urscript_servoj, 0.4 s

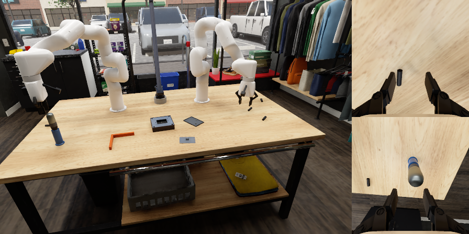R joints -29 8 -10 109 2 64 -135, 457 -646 222, 0 0 -100, 99 10 0, 52. L joints -49 -5 4 154 10 31 -96, 316 567 67, 6 -5 -100, -68 -73 0, 60. Camera 1522 -112 629, -88 14 -45, 17 98 -4
servoj([-0.5032, 0.1381, -0.1769, 1.8954, 0.0285, 1.1124, -2.3626]) # right
rq_move(106) # right
servoj([-0.8516, -0.0897, 0.0738, 2.6793, 0.1719, 0.5470, -1.6674]) # left
rq_move(84) # left

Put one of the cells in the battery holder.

servoj([-0.5983, 0.2962, -0.2423, 1.8044, 0.0834, 1.0535, -2.3834]) # right
rq_move(82) # right
servoj([-0.8375, -0.0523, 0.0713, 2.6275, 0.3194, 0.5190, -1.4770]) # left
